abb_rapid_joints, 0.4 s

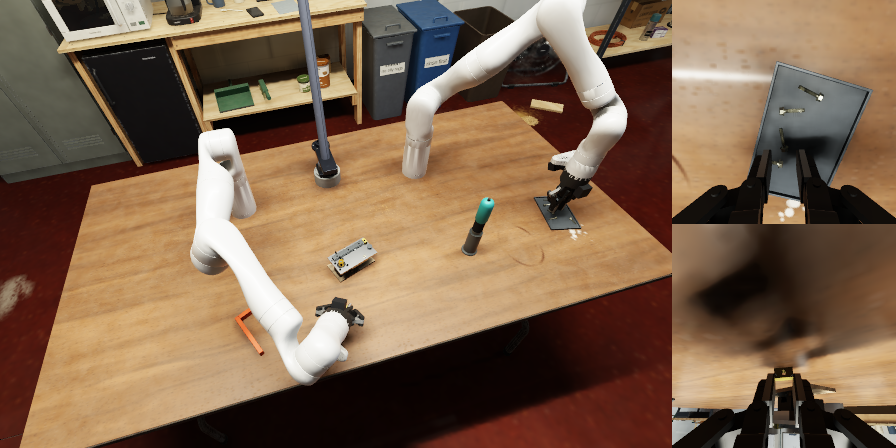R joints -2 86 -58 36 23 100 -57, 557 -92 32, -61 35 -71, -50 -87 0, 16. L joints -45 43 0 96 0 42 43, 412 676 51, 0 0 -100, -3 100 0, 23. Camera 1001 -186 923, -64 13 -76, 26 96 -5
T_ROB_R: MoveAbsJ [-1.8,85.8,-58.3,35.6,23.5,100.2,-57.4], vmax, fine, tool0;
T_ROB_R: g_MoveTo 15.8;
T_ROB_L: MoveAbsJ [-44.8,42.7,-0.1,95.7,0.1,41.8,42.8], vmax, fine, tool0;
T_ROB_L: g_MoveTo 23.0;

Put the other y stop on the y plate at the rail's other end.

T_ROB_R: MoveAbsJ [-1.0,81.8,-58.0,37.2,24.0,101.8,-56.7], vmax, fine, tool0;
T_ROB_R: g_MoveTo 0.0;
